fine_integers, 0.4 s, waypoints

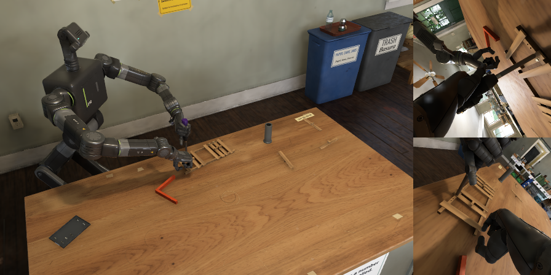R 593 -136 801, 0 0 -100, 66 75 0, 4, tips 18 34 106, 18 60 108, 7 44 74, -10 40 66, -21 39 59. L 614 -2 919, 94 -16 -29, 19 98 6, 0, tips 64 -97 79, 21 -30 75, 4 -27 63, -11 -26 60, -29 -45 74. Base. Camera 1118 -1407 2001, -24 77 -59, 96 27 -5
59288,-13622,80111,-11081,-29367,0,354,1758,3361,10637,1816,6045,10830,659,4385,7393,-986,4046,6626,-2112,3917,5921,61361,-163,91857,2158,18546,-776,0,6403,-9666,7875,2104,-2981,7457,446,-2690,6339,-1104,-2575,6036,-2887,-4523,7427,0,0,0

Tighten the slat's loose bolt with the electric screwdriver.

59321,-13627,80114,-11078,-29357,3,367,1753,3377,10634,1811,6043,10832,657,4392,7410,-987,4048,6640,-2090,3919,5923,61451,-3,90770,2141,18350,-710,0,6420,-9604,7981,2125,-2987,7168,506,-2852,6201,-1068,-2687,5762,-2887,-4511,7395,-4,-6,3
